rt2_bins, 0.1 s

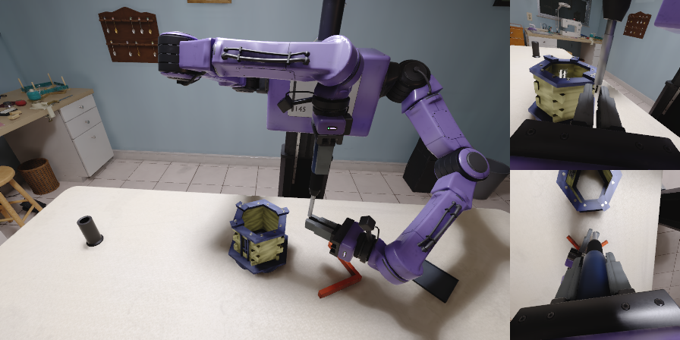R 407 -14 328, -1 3 -100, -100 -7 1, 34. L 411 -9 146, -50 -86 -6, -87 50 0, 11. Base. Camera 889 -95 620, -82 -12 -56, -15 99 1

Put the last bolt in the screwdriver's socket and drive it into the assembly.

0 129 123 132 128 128 128 188 130 130 130 129 127 129 233 128 128 128
